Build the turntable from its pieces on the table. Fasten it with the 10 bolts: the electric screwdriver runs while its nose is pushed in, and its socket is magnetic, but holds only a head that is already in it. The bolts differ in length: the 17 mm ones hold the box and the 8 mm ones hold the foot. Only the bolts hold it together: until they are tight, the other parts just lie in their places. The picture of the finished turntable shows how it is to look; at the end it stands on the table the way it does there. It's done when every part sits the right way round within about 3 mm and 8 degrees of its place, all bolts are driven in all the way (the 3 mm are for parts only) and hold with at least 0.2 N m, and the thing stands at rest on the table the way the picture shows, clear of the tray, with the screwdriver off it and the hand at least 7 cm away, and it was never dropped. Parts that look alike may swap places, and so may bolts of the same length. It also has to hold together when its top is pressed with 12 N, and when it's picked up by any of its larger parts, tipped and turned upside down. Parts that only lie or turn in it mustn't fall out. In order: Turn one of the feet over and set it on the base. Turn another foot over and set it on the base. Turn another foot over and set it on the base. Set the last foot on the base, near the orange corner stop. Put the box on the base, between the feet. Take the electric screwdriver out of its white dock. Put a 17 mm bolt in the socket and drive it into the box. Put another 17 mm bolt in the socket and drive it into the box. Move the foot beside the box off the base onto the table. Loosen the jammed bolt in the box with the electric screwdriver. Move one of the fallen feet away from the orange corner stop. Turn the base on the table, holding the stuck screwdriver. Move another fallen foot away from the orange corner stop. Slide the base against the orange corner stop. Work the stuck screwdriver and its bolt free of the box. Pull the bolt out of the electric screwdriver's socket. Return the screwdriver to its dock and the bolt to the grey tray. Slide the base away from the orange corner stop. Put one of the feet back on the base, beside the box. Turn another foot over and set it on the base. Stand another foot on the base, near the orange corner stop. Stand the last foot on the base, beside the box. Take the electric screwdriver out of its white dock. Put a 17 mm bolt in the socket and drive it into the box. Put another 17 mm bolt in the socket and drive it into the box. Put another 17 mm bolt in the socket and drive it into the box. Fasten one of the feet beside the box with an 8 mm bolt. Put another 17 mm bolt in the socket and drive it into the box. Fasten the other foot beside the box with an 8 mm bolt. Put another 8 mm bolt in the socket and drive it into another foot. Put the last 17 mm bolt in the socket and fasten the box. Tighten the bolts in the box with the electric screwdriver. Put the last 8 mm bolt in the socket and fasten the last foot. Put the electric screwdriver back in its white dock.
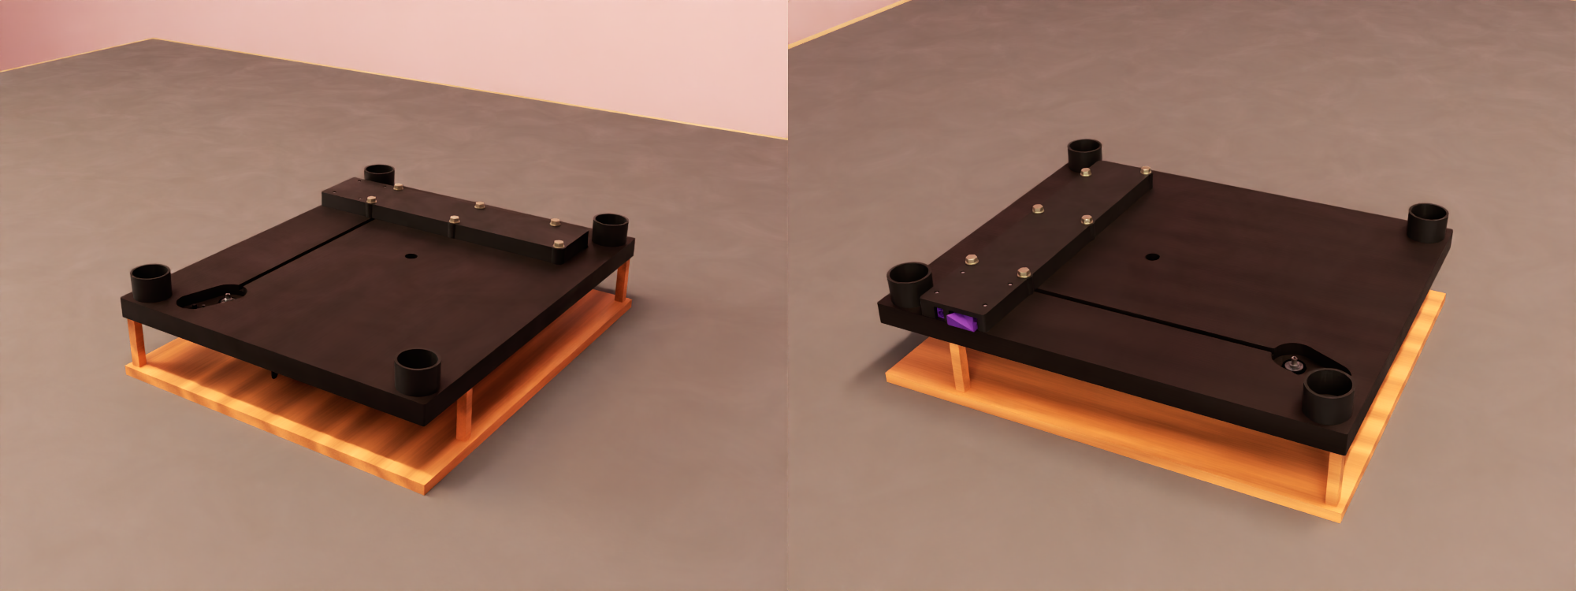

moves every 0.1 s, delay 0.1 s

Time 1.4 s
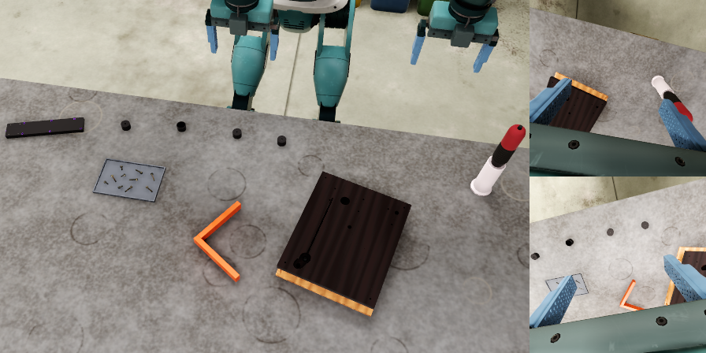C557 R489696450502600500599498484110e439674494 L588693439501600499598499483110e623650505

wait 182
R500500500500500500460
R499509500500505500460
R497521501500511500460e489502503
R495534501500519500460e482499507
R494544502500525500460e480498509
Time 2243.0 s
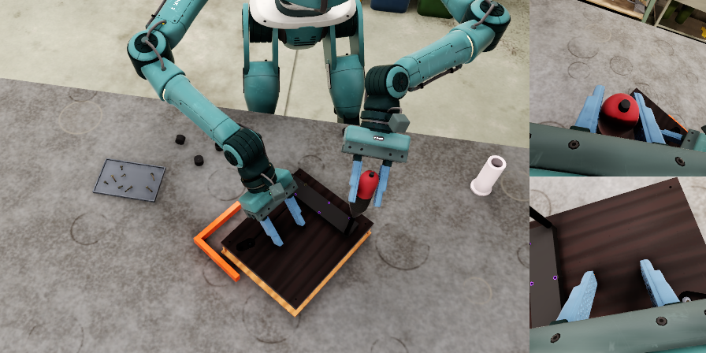C557 R515753378542578454428498430056e442705457 L547708367481555419402493519034e612689461

hold
hold
hold
hold
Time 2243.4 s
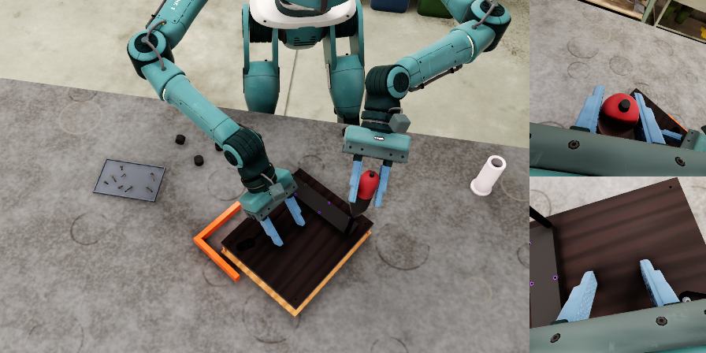C557 R515753378542578454428498430056e442705457 L547708367480555419402493519034e612689462

hold
hold
hold
hold
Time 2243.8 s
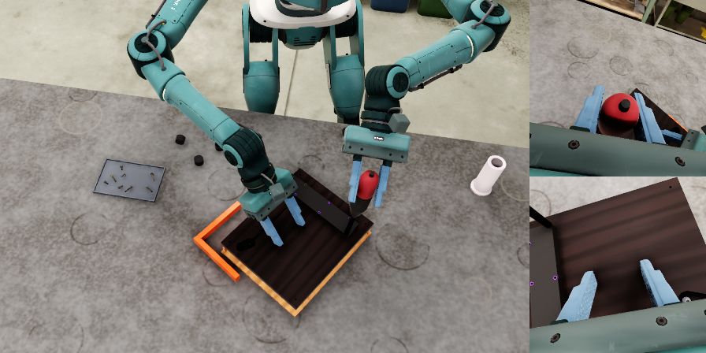C557 R515753378542578454428498430056e442705457 L547708367481555419402493518034e612689461

L501502500
L501502502500500499500
L501502504500500499500
L501502505500500499500
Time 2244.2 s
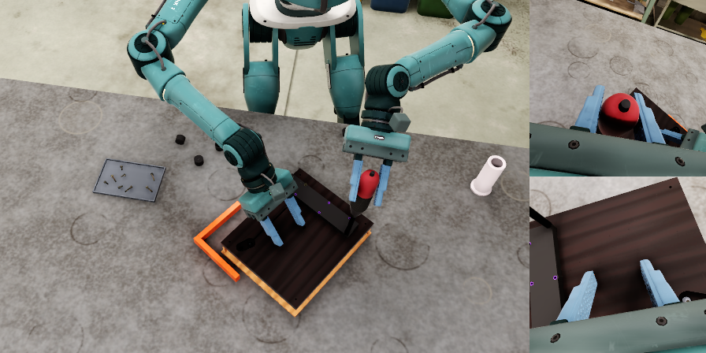C557 R515753378542578454428498430056e442705457 L547708368481554418402493519034e613689462

L501502506500500499500
L500502506499500499500
L500502505
L499502503500500498500
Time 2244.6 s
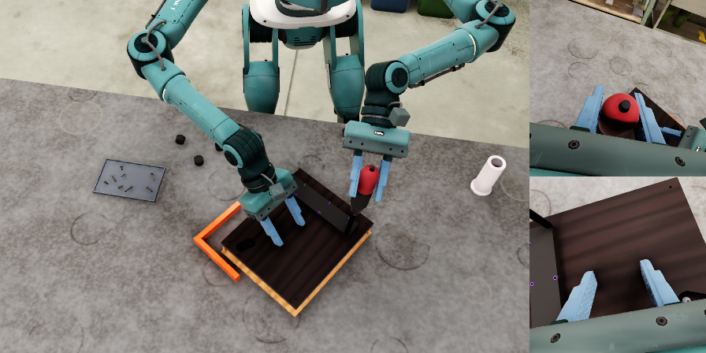C557 R515753378542578454428498430056e442705457 L547708371481552417402493519034e616690463

L498501503
L498501502500500498500
L498501502
L497501502
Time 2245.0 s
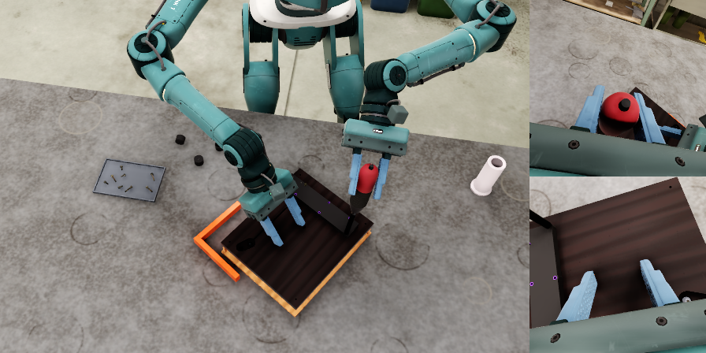C557 R515753378542579454428498430056e442705457 L547708371481552417402494519034e615690462

L497501502500500498500
L496502503
L495501503
L495501503499500497500
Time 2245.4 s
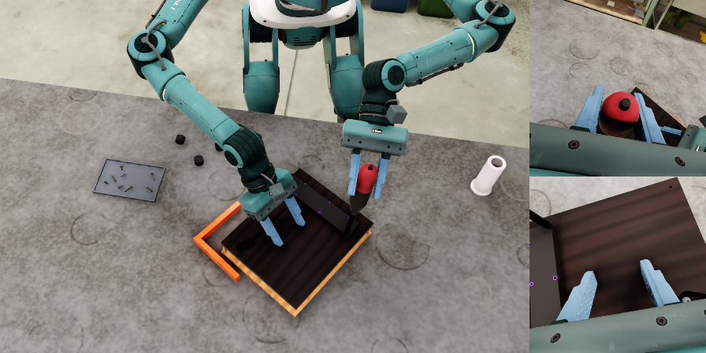C557 R515753378542579455428498430056e442705457 L547708371482552417402494518034e615690462

L497502503
L494501501500501500500
L493501501
hold
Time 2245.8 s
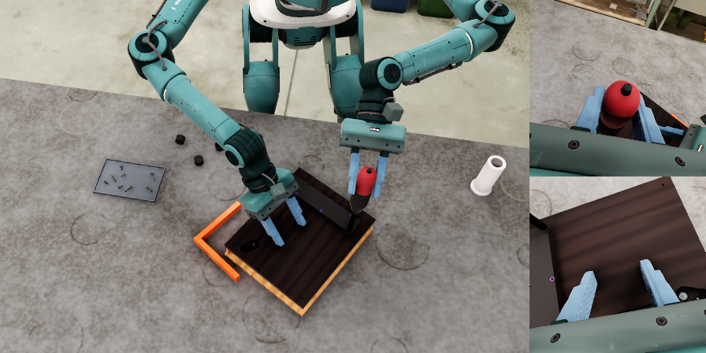C557 R516753378542578454428498430056e442705456 L547708372484551416402498517034e615689462

L493502500
L494501501
L494501501
hold
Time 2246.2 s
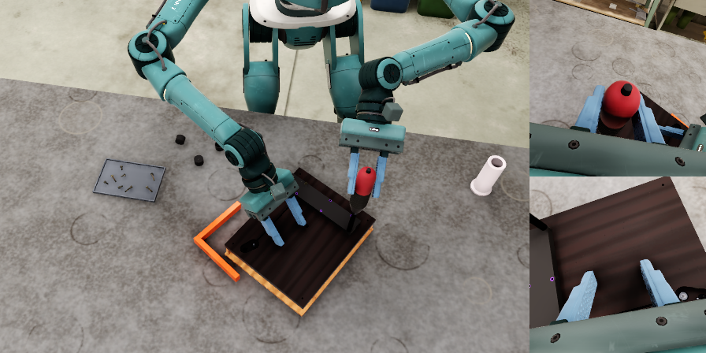C557 R516753378542578454428498430056e442705456 L547708372484551416402498518034e615689462

hold
hold
hold
hold
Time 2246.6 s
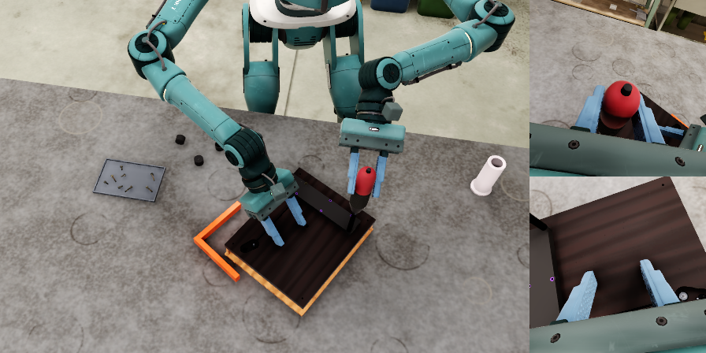C557 R516753378542578454428498430056e442705456 L547708372484551415402498517034e615689462

L494502500501501500500
hold
hold
hold
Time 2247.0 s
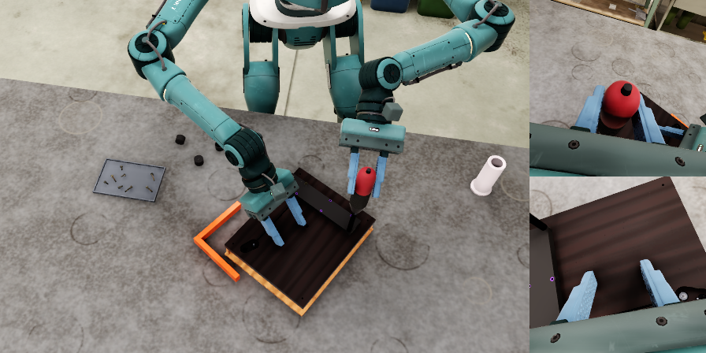C557 R516753378542578454428498430056e442705456 L546708372484551416402498518033e615689462

L494502501
hold
hold
hold
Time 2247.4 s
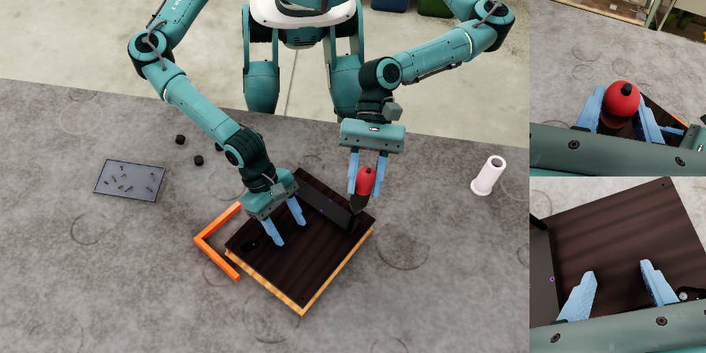C557 R516753378542578454428498430056e442705456 L547708372484551415402498517033e614689462

hold
hold
hold
hold
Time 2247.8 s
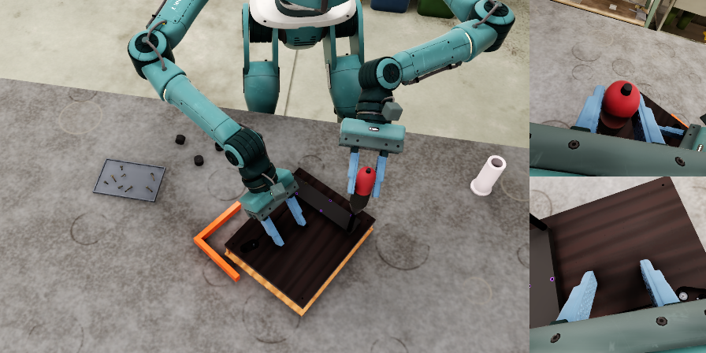C557 R516753378542578454428498430056e442705456 L547708372484551415402498518034e615689462

hold
hold
hold
hold
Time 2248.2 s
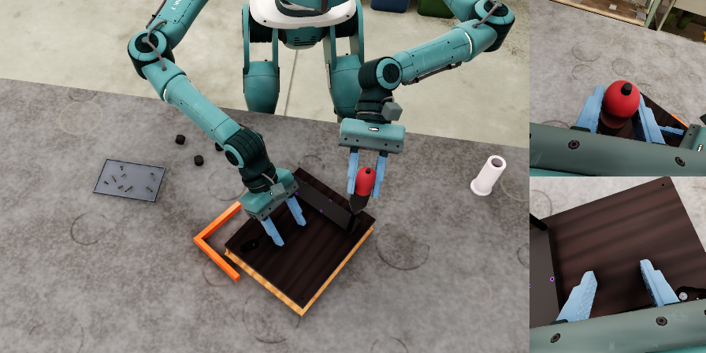C557 R516753378542578454428498430056e442705456 L547708372484551415402498517033e615689462

L497502501502501500500
L500502502503502501500
L503502503504502502500
L504504503505501501500
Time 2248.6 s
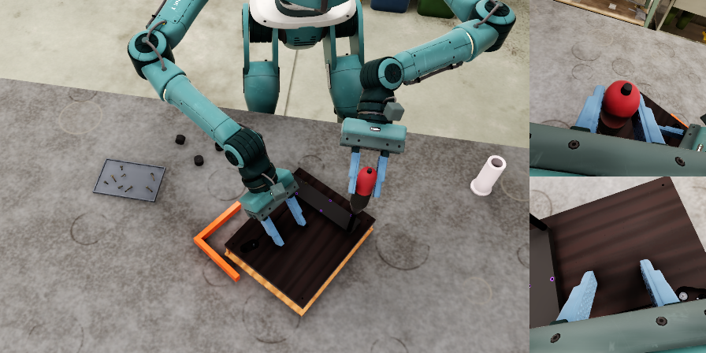C557 R516753378542578454428498430056e442705456 L548708372482552416402496518034e617690463

L502503502
L501503501503500499516
hold
hold
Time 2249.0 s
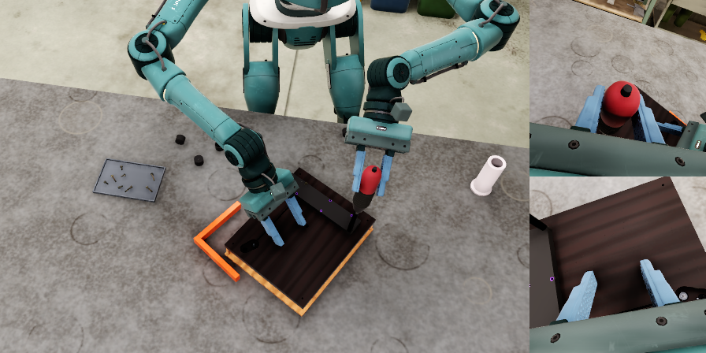C557 R516753378542578454428498430056e442705456 L549709373481553418402494518041e617690463

hold
hold
hold
hold
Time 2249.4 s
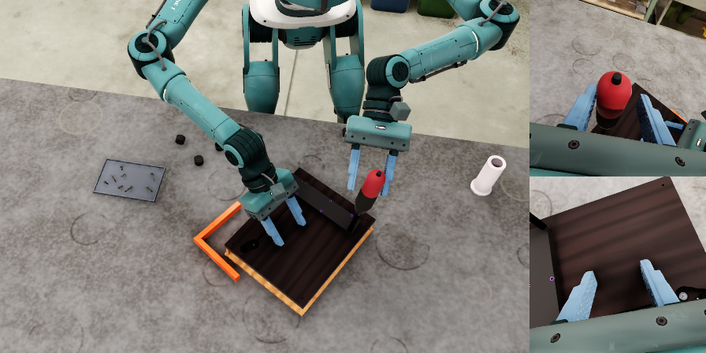C557 R516753378542578454428498430056e442705456 L549708373482554418402495518050e617689463

L499502495
L499502491
L498502489e495496498
L498502489
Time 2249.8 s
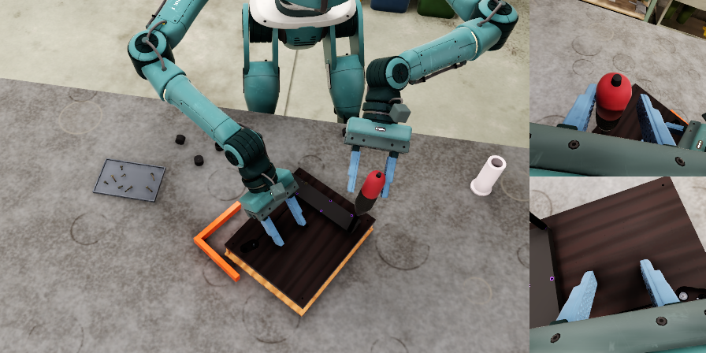C557 R516753378542578454428498430056e442704456 L548708371482555418402495518050e615688462

L499502492
hold
hold
L500502498500500500460
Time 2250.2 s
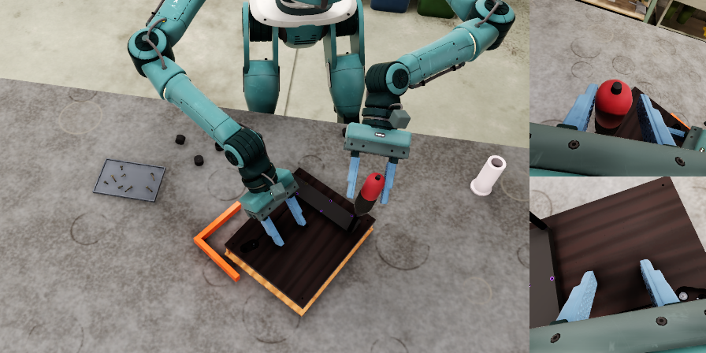C557 R516753378542578454428498430056e442704457 L548708369482555418402495518050e614688462

L500502498
hold
hold
hold
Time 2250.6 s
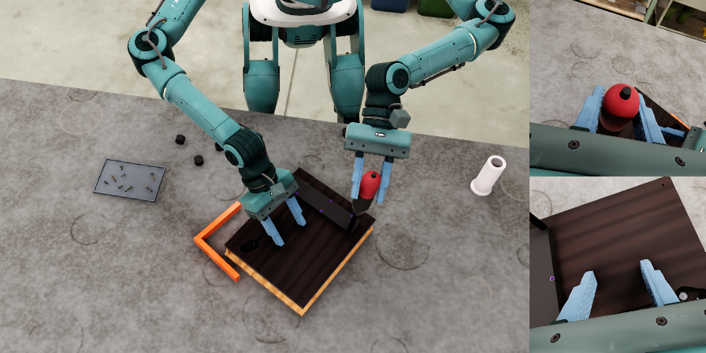C557 R516753378542578454428498430056e442704457 L548708369482554418402495518034e614688462

hold
hold
hold
hold
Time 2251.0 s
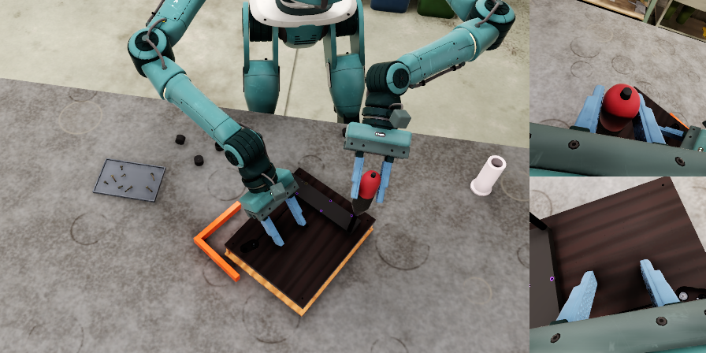C557 R516753378542578454428498430056e442704457 L548708369481555418402494518034e615688462

hold
hold
hold
hold
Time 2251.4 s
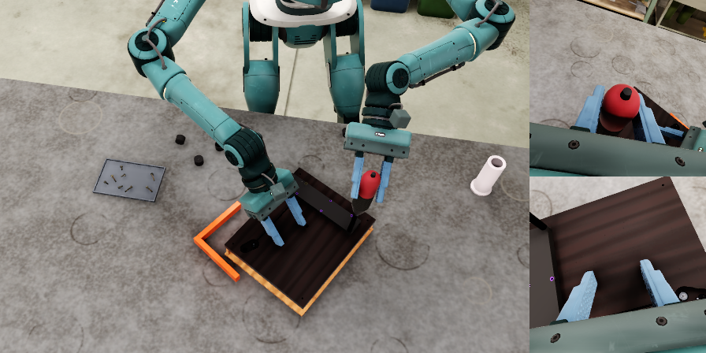C557 R516753378542578454428498430056e442704457 L548708370482555418402494518034e614688462

hold
hold
hold
hold
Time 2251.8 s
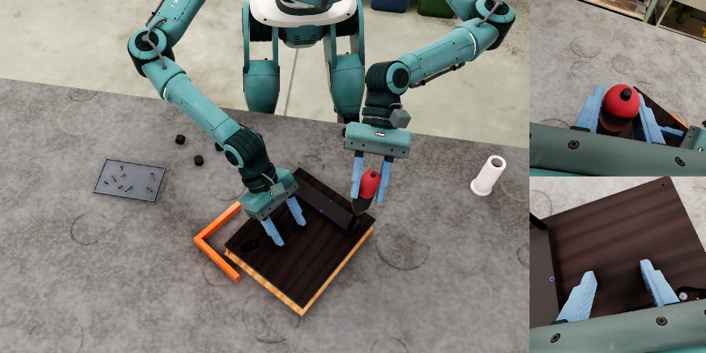C557 R516753378542578454428498430056e442704457 L548708370482555418402494518034e614688462

hold
hold
hold
hold
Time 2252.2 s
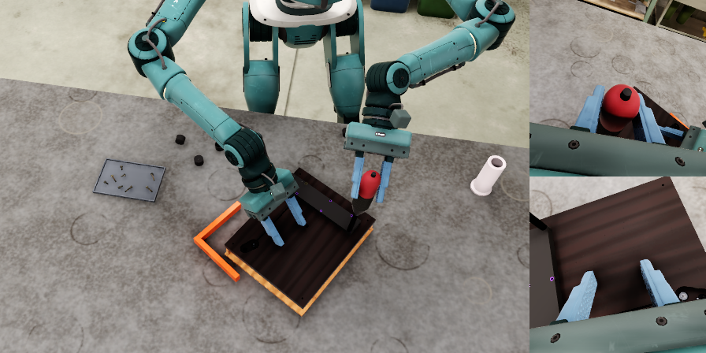C557 R516753378542578454428498430056e442704457 L548708370482555418402494518034e614688462

hold
hold
hold
hold
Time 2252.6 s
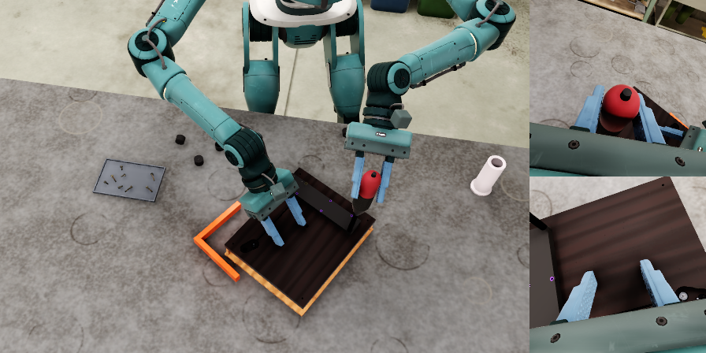C557 R516753378542578454428498430056e442704457 L548708369481555419402494519035e615688462

hold
hold
hold
hold
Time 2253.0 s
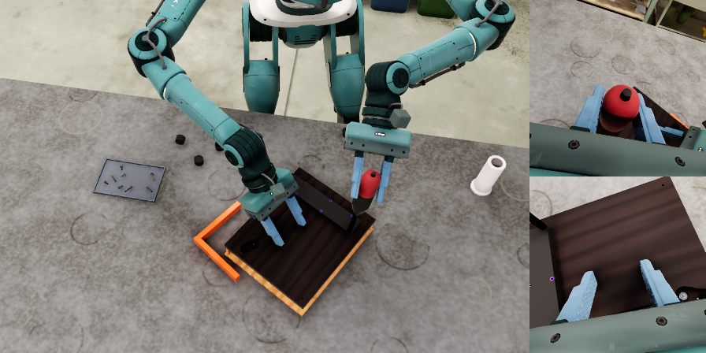C557 R516753378542578454428498430056e442704457 L548708370482555418402494518034e614688462

hold
hold
hold
hold
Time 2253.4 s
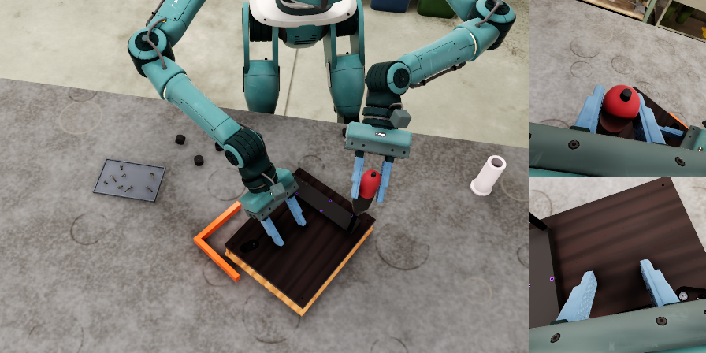C557 R516753378542578454428498430056e442704457 L548708370482555418402494518034e614688462

L501503499500500499500
L503502500501500500500
L505503501
L505502503502500500500
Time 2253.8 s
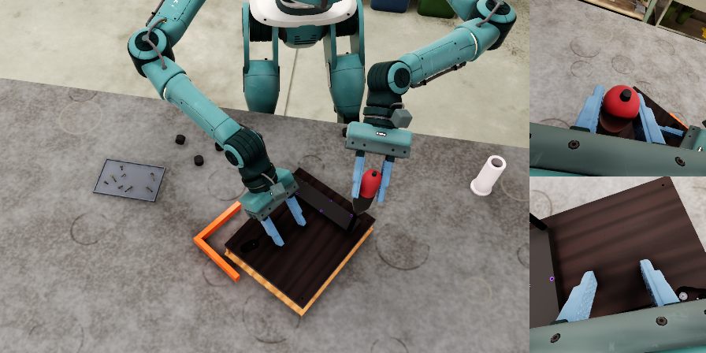C557 R516753378542578454428498430056e442704457 L549708370481555419402493518034e616689463

L506502504503500500500
L505502504
L503502504
L502501503501500498500
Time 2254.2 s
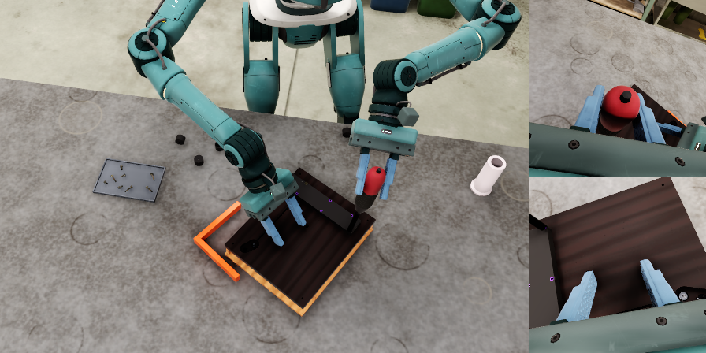C557 R516753378542578454428498430056e442703457 L550708372479555419402490519034e619689464

L501501502
L502501502
L501501502500500498500
L500501502
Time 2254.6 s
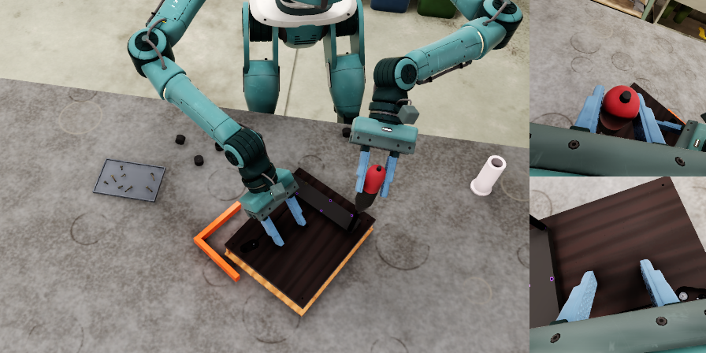C557 R516753378542578454428498430056e442703457 L550708373480555419402491519034e619689464

L501502501
L501501501499499498500
L500501501
L499501500499500498500
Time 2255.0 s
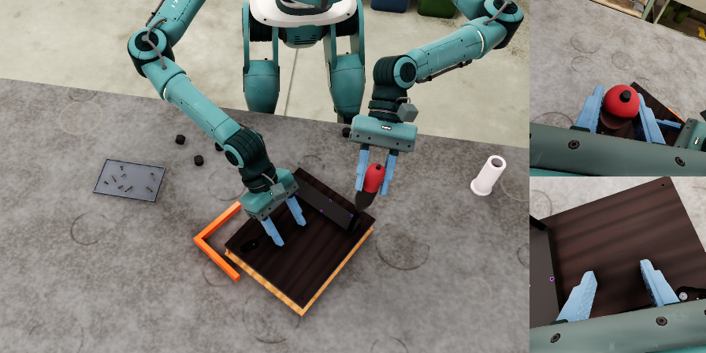C557 R516753378542578454428498430056e442703457 L550708374480555419402491518034e619689464

L499501501
L500501501498500498500
L500502500
L500501500
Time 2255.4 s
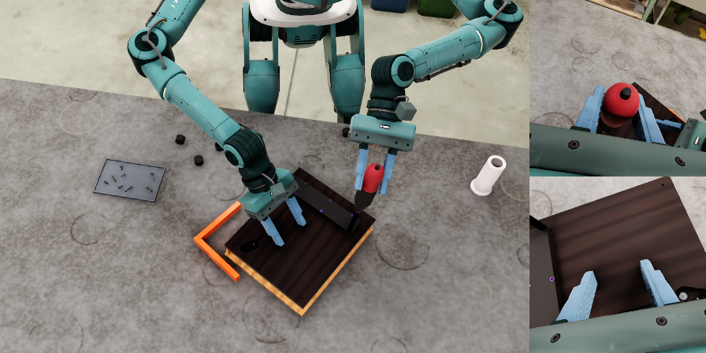C557 R516753378542578454428498430056e442703457 L550708374480554418402492518034e619689464

hold
hold
hold
hold
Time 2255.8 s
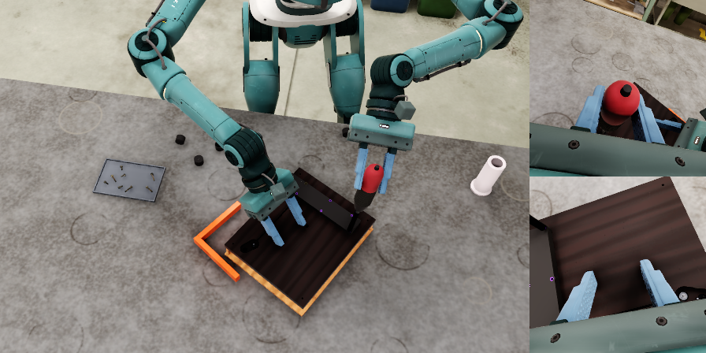C557 R516753378542578454428498430056e442703457 L550708374480554418402492518034e619689464

hold
hold
hold
hold
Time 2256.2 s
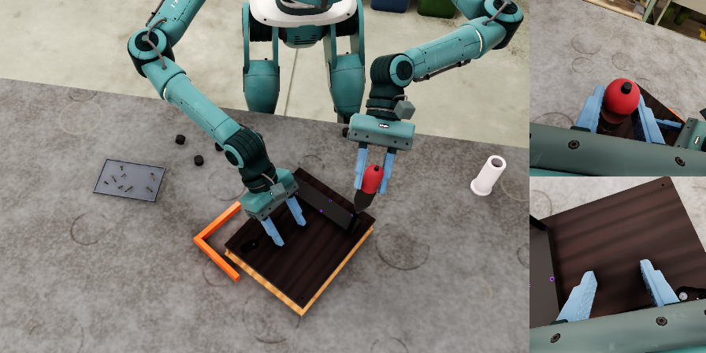C557 R516753378542578454428498430056e442703457 L550708374480554418402492518034e619689464

hold
L500502498
L501501499
L501502498
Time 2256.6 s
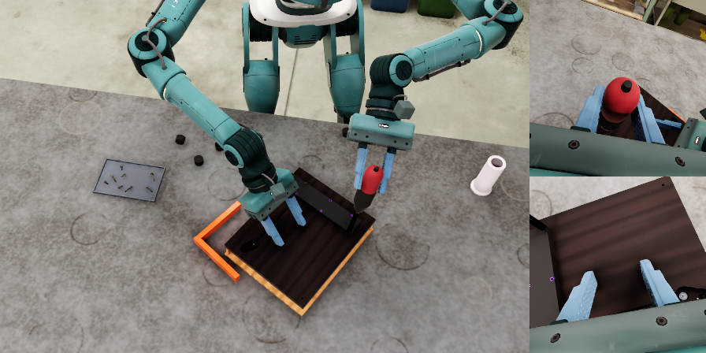C557 R516753378542578454428498430056e442703457 L550708374480554418402493518034e619689464

L500501499
hold
hold
hold
